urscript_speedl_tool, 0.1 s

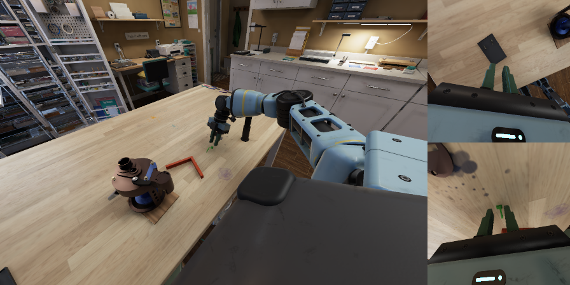R 0 485 579, -25 94 -23, 70 1 -71, 24. L -493 250 -55, -10 93 36, 97 0 26, 17. Base. Head -50 40. Camera 523, 0 65 76, 100 0 0

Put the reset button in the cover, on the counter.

speedl(in_tool([0.000, -0.006, 0.057, 0.00, 0.00, 0.00]), a=5) # right
rq_move(199) # right
speedl(in_tool([0.000, 0.000, 0.000, 0.00, 0.00, 0.00]), a=5) # left
rq_move(216) # left
set_base([0.000, 0.000, 0.00])
set_head([0.00, 0.00])
